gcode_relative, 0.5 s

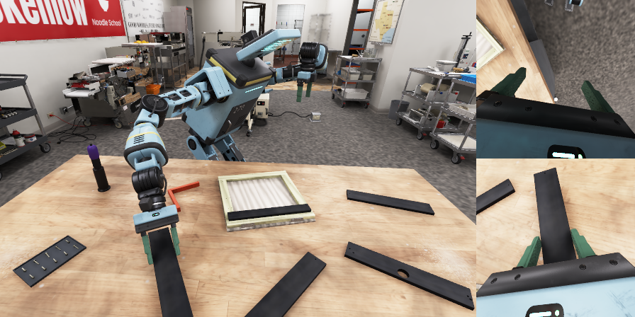R 421 -862 63, 60 -37 -71, -52 -85 0, 59. L 430 41 306, 0 0 -100, 0 100 0, 110. Base. Camera 831 -1126 594, -49 73 -47, 83 56 1

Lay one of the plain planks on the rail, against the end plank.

T1 G91 G1 X15.7 Y82.2 Z33.2 A-0.2 B-0.1 C16.7 S39.8
